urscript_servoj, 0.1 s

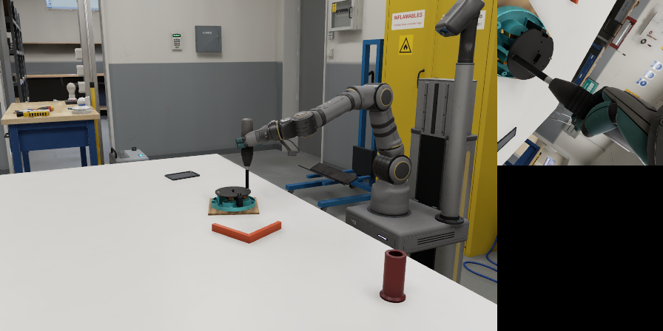R joints 2 13 13 95 -90 45 22, 601 -73 185, 27 -91 -31, 96 28 0, 0, tips 13 38 101, 17 43 103, 4 31 101. Torso joints 310. Base. Camera 1120 1202 448, -39 -89 -23, -92 40 -1
servoj([0.0283, 0.2252, 0.2183, 1.6628, -1.5688, 0.7829, 0.3828])
rq_move(255)
set_thumb([0.013, 0.038, 0.101])
set_index([0.017, 0.043, 0.103])
set_middle([0.004, 0.031, 0.101])
set_torso([0.310])
set_base([0.000, 0.000, 0.0000])

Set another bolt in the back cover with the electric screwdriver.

servoj([0.0265, 0.2284, 0.2174, 1.6665, -1.5769, 0.7850, 0.3870])
set_thumb([0.019, 0.066, 0.084])
set_index([0.016, 0.018, 0.086])
set_middle([0.004, 0.033, 0.102])
